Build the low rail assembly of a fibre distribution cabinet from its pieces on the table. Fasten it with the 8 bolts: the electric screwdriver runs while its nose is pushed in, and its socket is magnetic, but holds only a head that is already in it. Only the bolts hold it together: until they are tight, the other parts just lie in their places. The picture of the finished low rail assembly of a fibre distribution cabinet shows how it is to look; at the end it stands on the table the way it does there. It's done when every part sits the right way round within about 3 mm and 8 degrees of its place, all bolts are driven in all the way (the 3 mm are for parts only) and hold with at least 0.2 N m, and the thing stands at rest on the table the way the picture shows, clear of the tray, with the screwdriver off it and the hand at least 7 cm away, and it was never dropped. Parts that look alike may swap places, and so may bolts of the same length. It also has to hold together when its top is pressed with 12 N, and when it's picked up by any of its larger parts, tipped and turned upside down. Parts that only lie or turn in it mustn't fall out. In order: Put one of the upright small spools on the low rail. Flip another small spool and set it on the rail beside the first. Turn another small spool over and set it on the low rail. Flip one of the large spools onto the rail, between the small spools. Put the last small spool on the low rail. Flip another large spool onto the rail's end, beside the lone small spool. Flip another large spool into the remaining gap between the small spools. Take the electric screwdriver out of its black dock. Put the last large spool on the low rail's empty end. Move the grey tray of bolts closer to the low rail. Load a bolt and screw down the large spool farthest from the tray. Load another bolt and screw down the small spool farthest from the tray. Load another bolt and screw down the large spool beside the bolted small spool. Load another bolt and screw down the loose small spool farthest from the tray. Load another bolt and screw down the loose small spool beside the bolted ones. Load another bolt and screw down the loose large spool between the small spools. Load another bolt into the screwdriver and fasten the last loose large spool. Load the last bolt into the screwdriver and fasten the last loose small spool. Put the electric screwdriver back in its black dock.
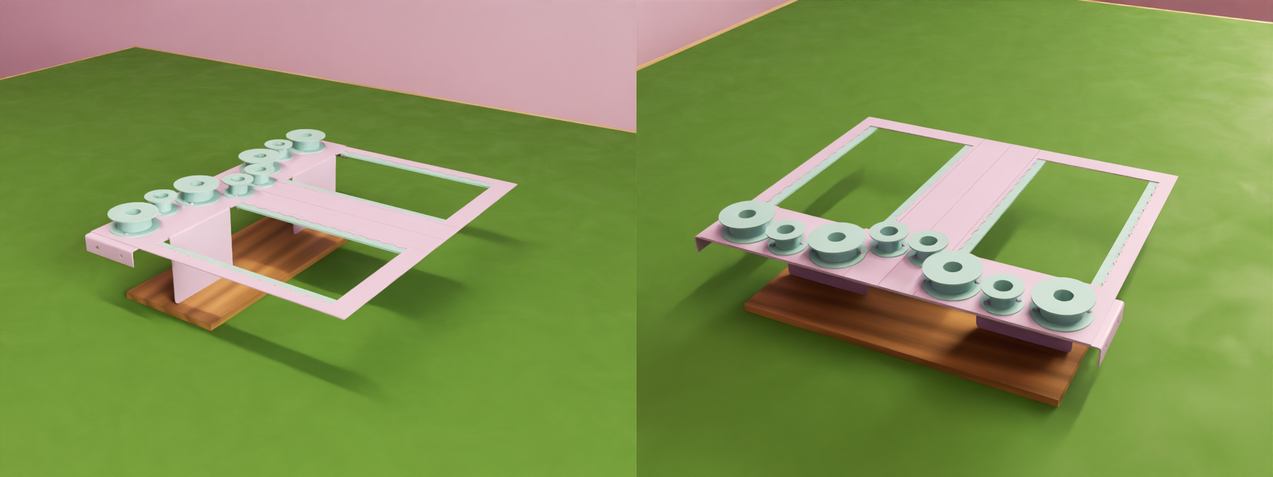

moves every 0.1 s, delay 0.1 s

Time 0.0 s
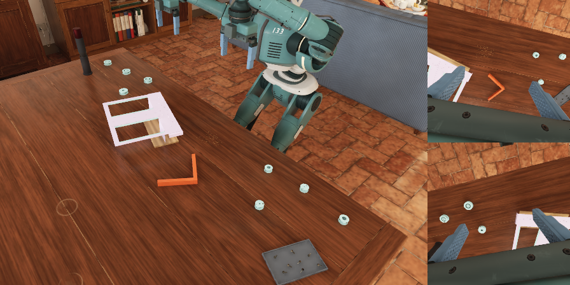C540 R454625582500600500565500424110e463603649 L520614487500600500564500423110e587592489

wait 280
R500497500 L500497500
R500491500e500491500 L500491500e500491500
R500483500e500482500 L500483500e500482499
R500477500e500476501 L500477500e501476499
R500473500e500472501 L500473500e501472499
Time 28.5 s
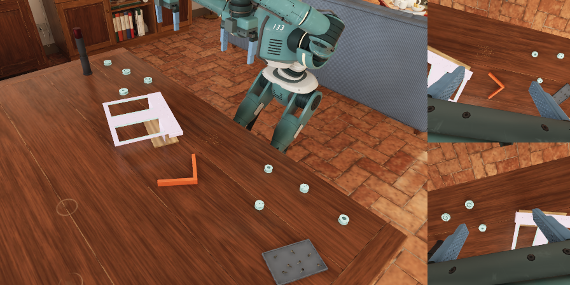C540 R454619582500600500565500424110e463599649 L520608487500600500564500423110e586588489

R500470500e500469500 L500470500e500469499
R501468500e499468500 L500468500e500467498
R500470500e498469501 L500470500e501468497
R500474500e496473501 L500474500e501471495
R500481500e495479501 L499481500e501477493
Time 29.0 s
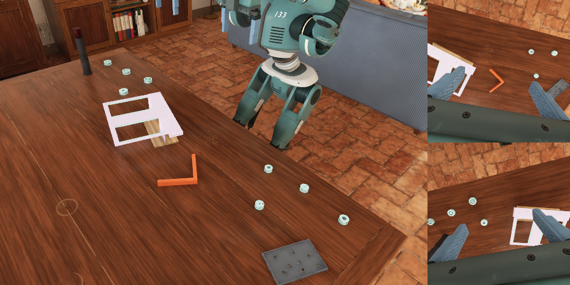C540 R454604582500600500565500424110e464584649 L520593487500600500564500423110e586573491

R500488500e495486502 L499488500e501485493
hold
L500499500
hold
hold
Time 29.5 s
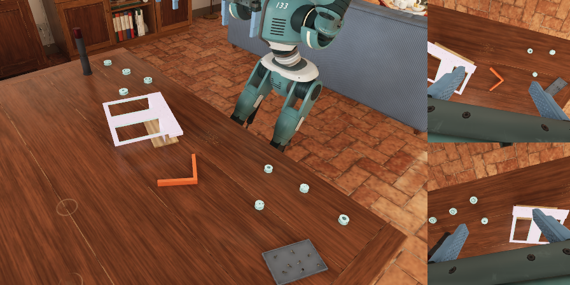C540 R454600583500600500565500424110e463578649 L520589487500600500564500423110e587567489

hold
hold
B503500500
B513500500
B528500500
B543500501
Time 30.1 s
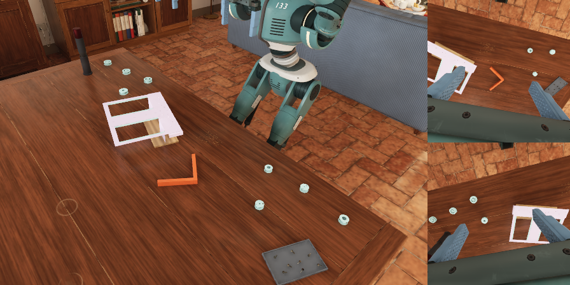C540 R453599582500600500565500424110e462578648 L519588486500600500564500423110e585567488

B554500501
B559500501
B558500501
B553500501
B543500500
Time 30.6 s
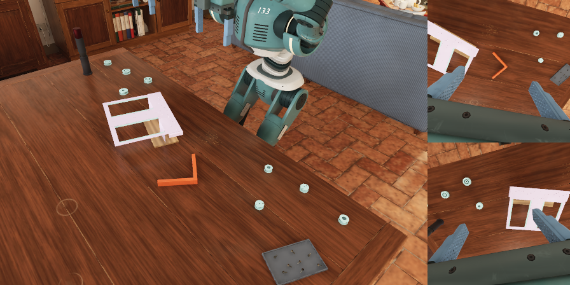C540 R432600563500600500565500424110e441578630 L498588468500600500564500424110e565567471

B530500500
B514500500
hold
hold
hold
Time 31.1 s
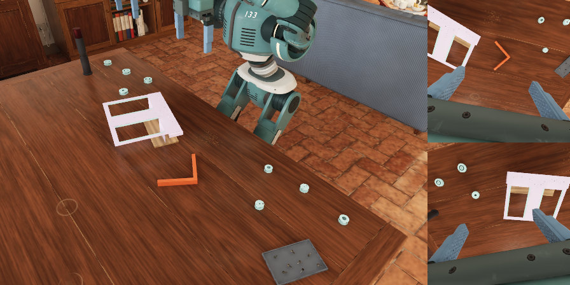C540 R421600554501600500565500424110e430578621 L487588459501600500564500424110e554567462

hold
hold
hold
hold
hold
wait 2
